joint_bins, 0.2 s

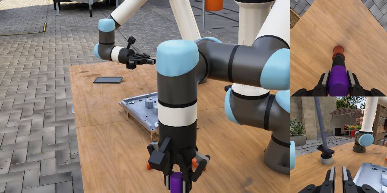R joints -12 19 111 44 57 2, 350 -211 955, -71 70 -6, 70 71 0, 12. L joints -43 5 108 112 90 2, 513 660 949, -1 -1 -100, 71 -71 0, 31. Camera 708 1235 1393, -21 -90 -38, -97 24 -4

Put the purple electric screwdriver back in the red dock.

128 128 128 128 128 128 36 128 129 129 129 128 128 0
